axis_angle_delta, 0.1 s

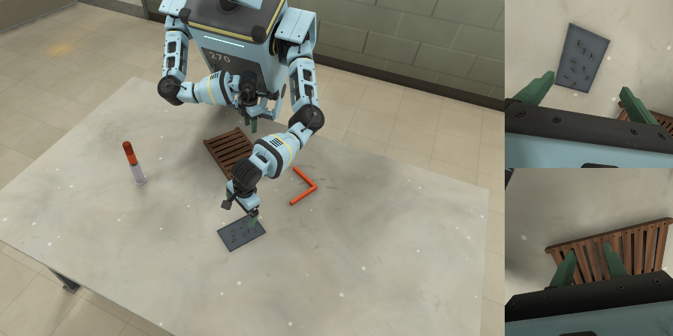R 251 157 108, 4 6 -100, 56 82 7, 46. L 640 309 110, 3 -11 -99, -42 -90 8, 110. Base. Camera 1220 634 1118, -58 -28 -76, -44 90 0

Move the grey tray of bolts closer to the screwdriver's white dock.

right position: 0.0 0.0 0.0
left position: 1.3 0.7 -1.0; rotation: 0.60 0.16 -0.79 8.3
base: 0.0 0.0 0.0
